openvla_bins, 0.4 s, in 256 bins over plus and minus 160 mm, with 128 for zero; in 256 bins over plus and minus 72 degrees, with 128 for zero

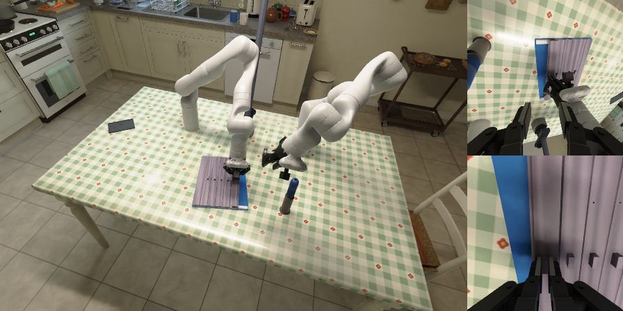R 12 97 1163, -5 70 71, -100 -7 1, 7. L 140 32 897, -35 38 85, -93 -26 -27, 38. Camera 1705, 4 -70 -71

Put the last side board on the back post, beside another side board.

128 129 129 128 128 128 0 150 131 127 104 156 164 129
